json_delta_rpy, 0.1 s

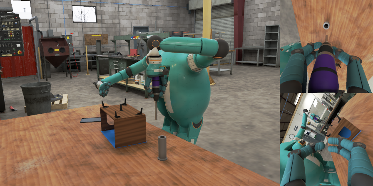R 379 -303 981, 17 99 0, 57 -10 -82, 6, tips 0 -12 129, 12 11 131, -12 11 130. L 437 385 1073, -2 -5 -100, 100 1 -2, 20, tips 0 19 144, 12 -20 146, -12 -17 146. Base. Camera 1099 1338 1319, -51 -84 -20, -85 52 -3

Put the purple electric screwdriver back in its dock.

{"left": {"position": {"x": -1.6, "y": 7.3, "z": -11.8}, "grip": 0.04}}
